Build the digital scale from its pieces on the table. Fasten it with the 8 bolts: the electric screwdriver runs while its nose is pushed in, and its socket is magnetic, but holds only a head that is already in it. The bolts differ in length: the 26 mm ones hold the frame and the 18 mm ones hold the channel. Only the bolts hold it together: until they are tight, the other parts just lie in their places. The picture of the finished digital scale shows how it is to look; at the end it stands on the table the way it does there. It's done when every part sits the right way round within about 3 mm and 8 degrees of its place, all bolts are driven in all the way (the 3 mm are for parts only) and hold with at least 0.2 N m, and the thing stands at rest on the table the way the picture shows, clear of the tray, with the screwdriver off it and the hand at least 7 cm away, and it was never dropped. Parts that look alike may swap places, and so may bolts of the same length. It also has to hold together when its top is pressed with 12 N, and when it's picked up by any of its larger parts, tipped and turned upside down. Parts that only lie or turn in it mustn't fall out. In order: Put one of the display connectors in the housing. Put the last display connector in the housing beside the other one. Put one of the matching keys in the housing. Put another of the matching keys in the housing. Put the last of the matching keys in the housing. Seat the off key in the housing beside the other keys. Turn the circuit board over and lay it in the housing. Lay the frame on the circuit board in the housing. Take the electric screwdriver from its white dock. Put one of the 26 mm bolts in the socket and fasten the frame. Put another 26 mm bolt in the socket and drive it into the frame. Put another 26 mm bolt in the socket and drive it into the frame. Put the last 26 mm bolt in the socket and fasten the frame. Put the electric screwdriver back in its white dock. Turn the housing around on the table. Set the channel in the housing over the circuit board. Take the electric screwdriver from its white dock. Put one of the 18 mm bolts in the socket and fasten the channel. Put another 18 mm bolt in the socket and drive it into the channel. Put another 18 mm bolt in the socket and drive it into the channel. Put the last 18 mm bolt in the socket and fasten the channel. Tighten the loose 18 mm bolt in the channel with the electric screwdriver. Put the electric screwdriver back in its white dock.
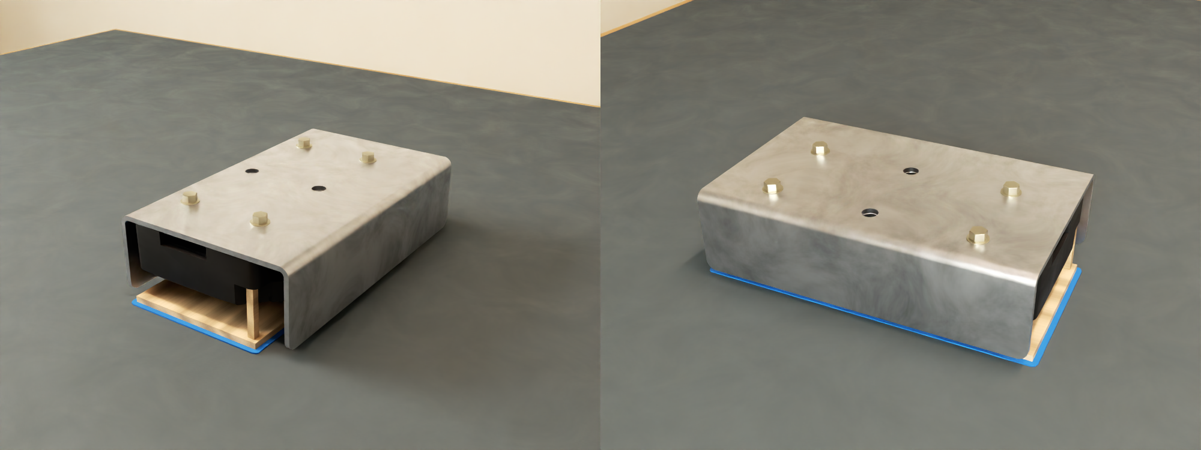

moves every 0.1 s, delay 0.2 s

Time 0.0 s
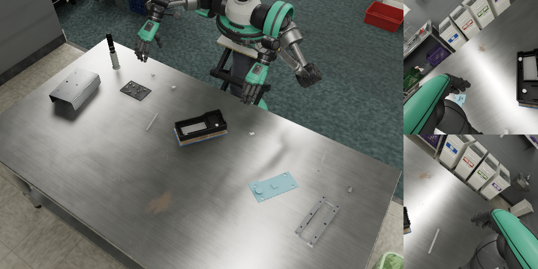C551 R447744569500600500444500417096t515488623i521606624m504606625r487607622l472604602e442741658 L554765528500600500555500583096t515512623i521394624m504394625r487393622l472396602e626775565

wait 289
R501500500
R502501499499500498500
R505502496497501495500
R508503494495502491500
R512505492494503488500
R515506490493504485500e499507501
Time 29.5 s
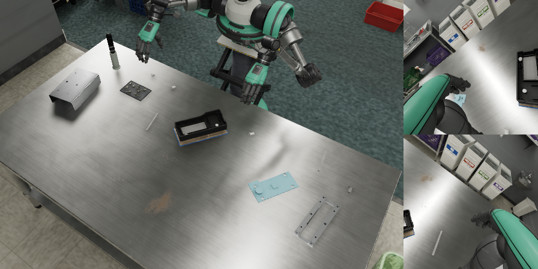C551 R450745567507600496443501418096t515488623i521606624m504606625r487607622l472604602e441743658 L554765528500600500555500583096t515512623i521394624m504394625r487393622l472396602e626775565

R518505488492505481500
R520504487491506477500e499511502
R523502487491507473500
R524499487491509469500e499514503
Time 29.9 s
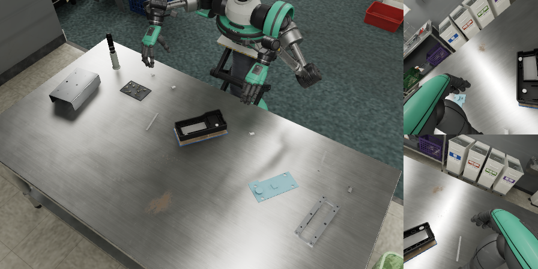C551 R459747561534593484439509422096t515488623i521606624m504606625r487607622l472604602e441747659 L554765528500600500555500583096t515512623i521394624m504394625r487393622l472396602e626775565

R525497487492510465500
R524493488493511461500e499518505
R522489489495512456500
R517484491497513452500e500520507
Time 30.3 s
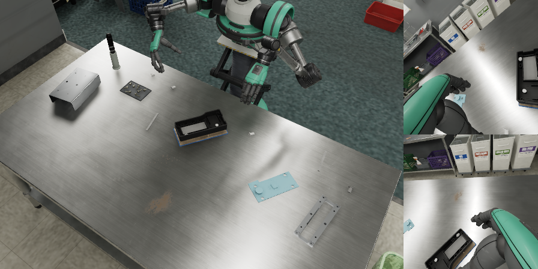C551 R471744555572561467438533429096t515488623i521606624m504606625r487607622l472604602e441754660 L554765528500600500555500583096t515512623i521394624m504394625r487393622l472396602e626775565

R512480493499513449500
R504477494501513446500e501521509
R496477496503512442500
R486477498506511439500e503523511
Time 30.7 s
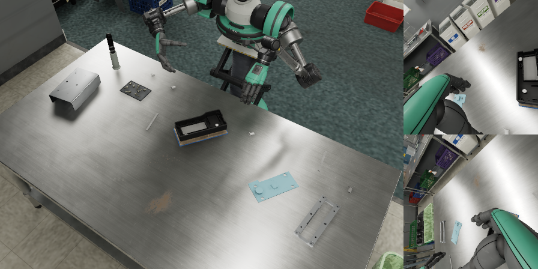C551 R477734551586497450466572439096t515488623i521606624m504606625r487607622l472604602e441763663 L554765528500600500555500583096t515512623i521394624m504394625r487393622l472396602e626775565

R477480500508509437500
R469483502509508435500
R461490503510505432500
R454496505510503431500
